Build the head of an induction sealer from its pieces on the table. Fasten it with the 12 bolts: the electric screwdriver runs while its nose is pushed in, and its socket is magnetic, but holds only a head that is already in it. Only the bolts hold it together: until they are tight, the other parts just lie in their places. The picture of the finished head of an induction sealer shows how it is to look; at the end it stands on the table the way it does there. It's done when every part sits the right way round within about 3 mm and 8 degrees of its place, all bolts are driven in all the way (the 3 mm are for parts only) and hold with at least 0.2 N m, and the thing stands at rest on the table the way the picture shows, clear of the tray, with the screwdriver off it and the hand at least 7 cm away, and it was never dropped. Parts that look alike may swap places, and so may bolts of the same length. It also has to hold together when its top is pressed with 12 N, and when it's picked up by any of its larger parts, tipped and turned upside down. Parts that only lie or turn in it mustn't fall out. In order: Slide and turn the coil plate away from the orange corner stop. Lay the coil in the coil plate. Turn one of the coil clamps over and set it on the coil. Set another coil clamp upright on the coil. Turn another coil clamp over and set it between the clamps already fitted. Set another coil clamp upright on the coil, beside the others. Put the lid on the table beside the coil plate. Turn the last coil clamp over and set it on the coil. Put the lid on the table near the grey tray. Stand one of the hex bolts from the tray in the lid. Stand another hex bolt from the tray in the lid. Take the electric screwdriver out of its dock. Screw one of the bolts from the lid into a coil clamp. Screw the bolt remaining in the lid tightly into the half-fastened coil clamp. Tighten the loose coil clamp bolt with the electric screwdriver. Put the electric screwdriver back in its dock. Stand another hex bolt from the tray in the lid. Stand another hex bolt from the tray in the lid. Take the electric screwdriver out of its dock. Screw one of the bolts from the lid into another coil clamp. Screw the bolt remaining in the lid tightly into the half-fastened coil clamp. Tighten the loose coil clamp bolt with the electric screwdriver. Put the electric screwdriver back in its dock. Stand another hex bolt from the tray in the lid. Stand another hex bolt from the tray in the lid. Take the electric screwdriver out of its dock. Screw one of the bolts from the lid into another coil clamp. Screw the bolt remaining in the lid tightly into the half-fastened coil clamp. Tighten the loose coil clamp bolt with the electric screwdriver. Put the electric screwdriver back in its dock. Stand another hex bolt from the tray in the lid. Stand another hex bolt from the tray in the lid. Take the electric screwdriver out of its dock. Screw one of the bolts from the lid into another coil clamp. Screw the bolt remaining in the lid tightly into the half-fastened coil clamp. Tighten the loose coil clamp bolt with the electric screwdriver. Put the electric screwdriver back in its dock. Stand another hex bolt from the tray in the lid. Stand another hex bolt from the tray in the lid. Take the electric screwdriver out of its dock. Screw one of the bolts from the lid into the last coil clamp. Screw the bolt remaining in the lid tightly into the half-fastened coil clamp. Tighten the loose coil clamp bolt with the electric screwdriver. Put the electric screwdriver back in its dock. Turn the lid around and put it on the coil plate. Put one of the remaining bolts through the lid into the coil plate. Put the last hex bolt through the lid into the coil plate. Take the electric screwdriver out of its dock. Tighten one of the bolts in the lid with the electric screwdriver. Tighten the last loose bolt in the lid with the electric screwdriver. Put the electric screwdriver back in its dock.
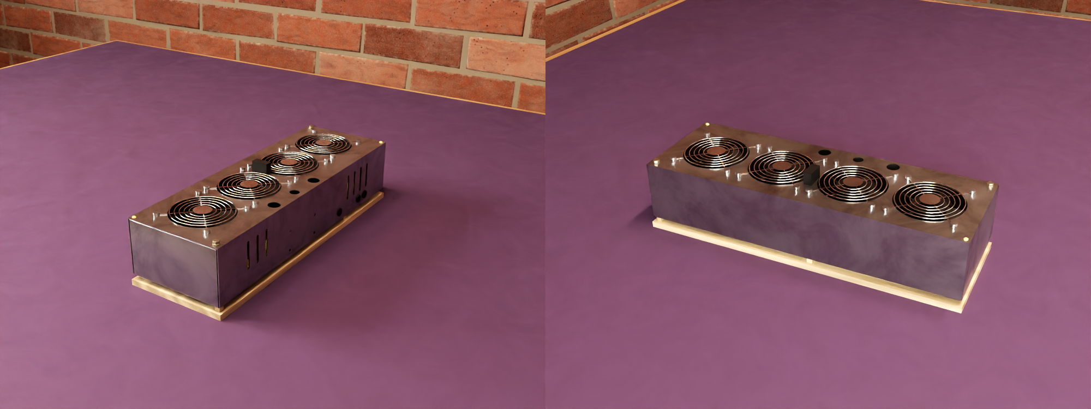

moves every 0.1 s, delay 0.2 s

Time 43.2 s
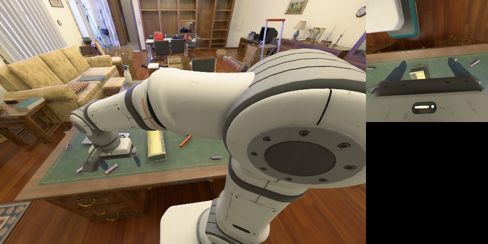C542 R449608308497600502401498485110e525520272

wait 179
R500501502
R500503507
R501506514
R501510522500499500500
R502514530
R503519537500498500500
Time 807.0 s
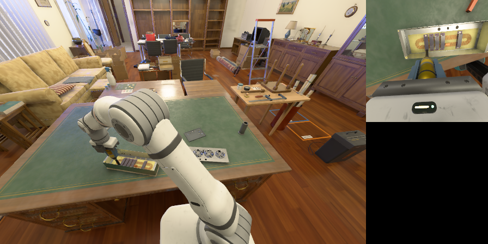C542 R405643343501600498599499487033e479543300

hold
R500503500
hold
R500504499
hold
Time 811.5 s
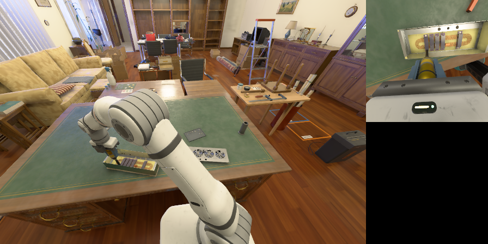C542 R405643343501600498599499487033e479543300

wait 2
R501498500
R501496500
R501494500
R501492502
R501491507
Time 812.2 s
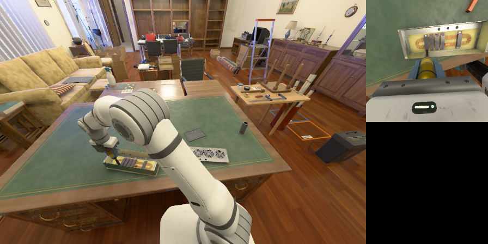C542 R405642343501600497599499487033e480543300

R502492513
R503495519
R504499523
R504501524
R504502521
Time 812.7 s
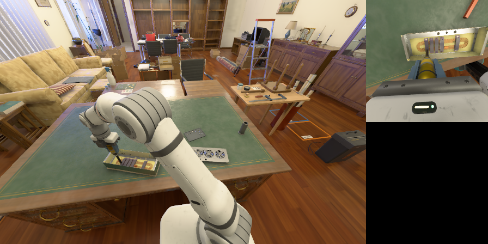C542 R406639348501600498599499487033e481543302

R503502515
R501503508
R500502503
hold
hold
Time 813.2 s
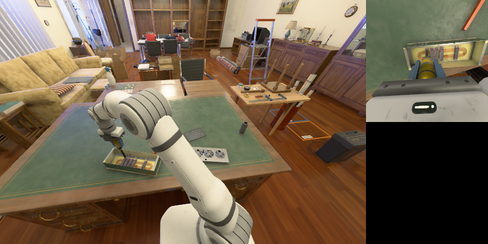C542 R408641358501600497599499487033e480546307

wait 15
R500500500
R500502500
R501502500
R501501500
R500501500
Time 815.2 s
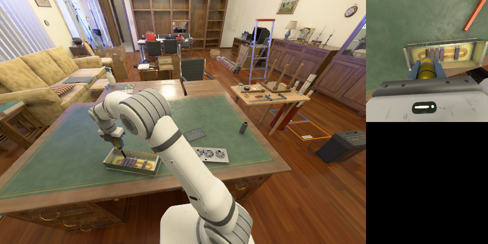C542 R408642358501600498599499487033e480547307

R500502500
R500502500
R501501500
R500502500
hold
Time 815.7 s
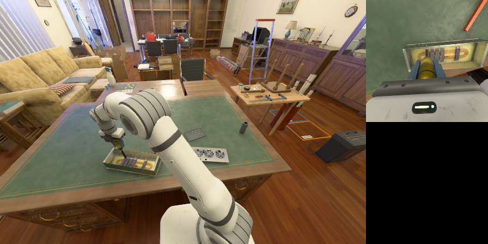C542 R408643358501600498599499487033e479547308

R500499500
hold
hold
hold
hold
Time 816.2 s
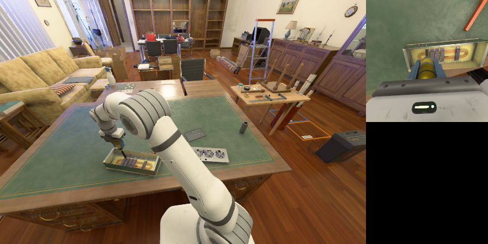C542 R408643358501600497599499487033e479547308

hold
hold
R500500500
R500503500
R501506499
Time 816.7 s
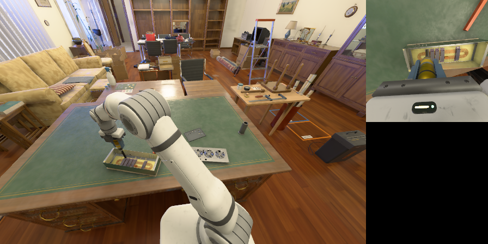C542 R408643358501600497599499487033e479547308

hold
R500503500
R500503500
R500504500
hold
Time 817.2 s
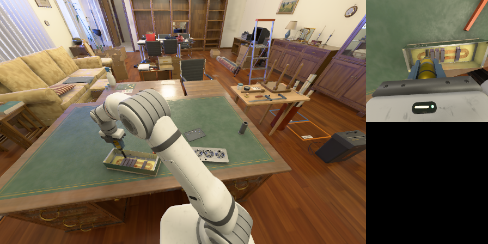C542 R408644358501600498599499487033e479547308

R501504500
hold
R500504500
hold
hold
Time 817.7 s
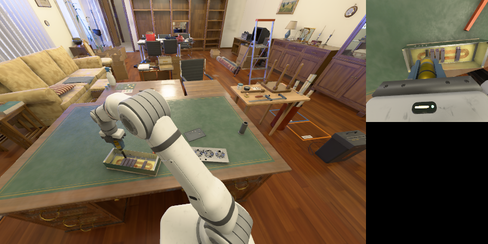C542 R408644358500600498599499487033e479547308

hold
R501504500
hold
R500504500
R500504500
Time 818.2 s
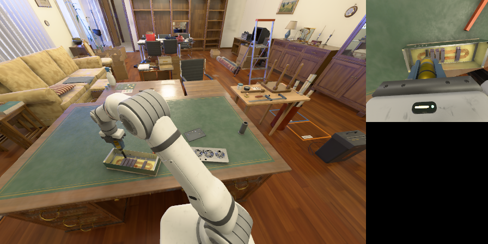C542 R408644358500600498599499487033e479547308

hold
hold
R501504500
hold
R500504500
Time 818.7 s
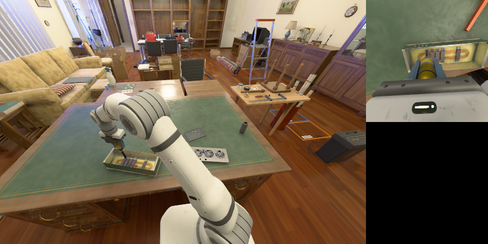C542 R408644358501600498599499488033e479547308

hold
hold
hold
hold
hold
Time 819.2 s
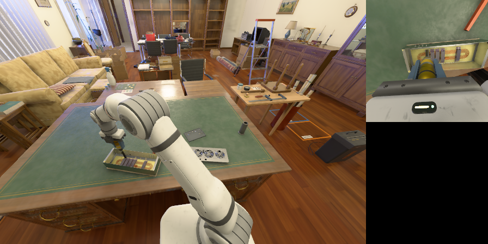C542 R408645358501600498599499487033e479548308

hold
R501502500
R501500500
R501499500
R500498500
R500497500
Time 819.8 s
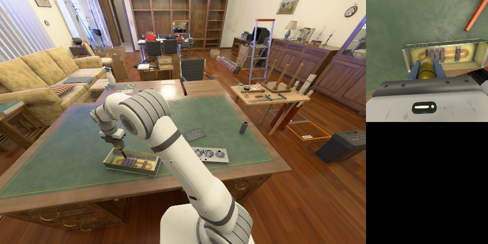C542 R408644358500600498599499487033e479547308

R500496500
hold
hold
R500497500
hold
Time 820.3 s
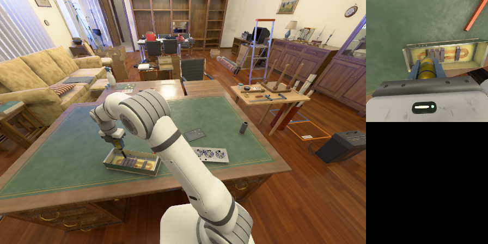C542 R408643358501600498599499487033e479547308

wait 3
R500497500
R501493500
R500488500
R500483500
R500478500500501500500
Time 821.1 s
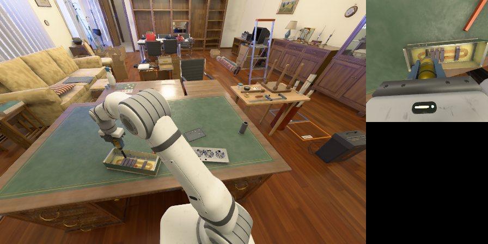C542 R408641358501600498599499487033e480546307

R502474500
R509476502500504500500
R517479505500508500500
R529484508500513500500
R539489511500517500500
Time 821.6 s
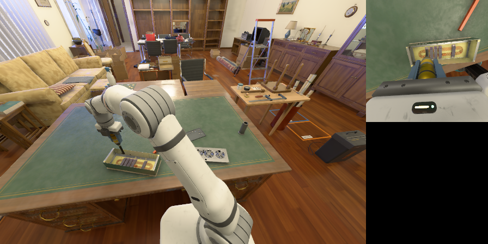C542 R409631358501600498599499484033e483543306

R546493513500521500500
R549494514500523500500
R551495514500523500500
R551496514500523500500
R550496514500523500500
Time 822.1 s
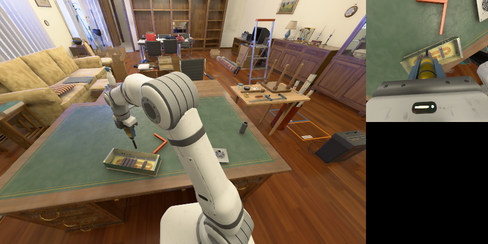C542 R431626366499600497588500452033e496535304

R549495514500523500500
R550495513500523500500
R550496513500523500500
R549496513500523500500
R548496514500523500500
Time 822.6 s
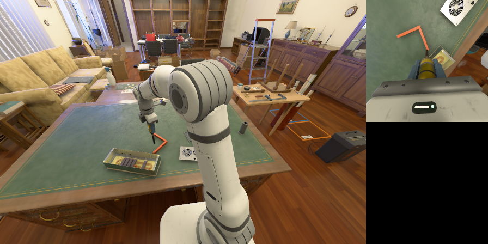C542 R462624375497600498556500417033e513528302

R549495515500523499500
R551495514499523499500
R551495514499523500500
R551495516500523500500
R550495516500523500500
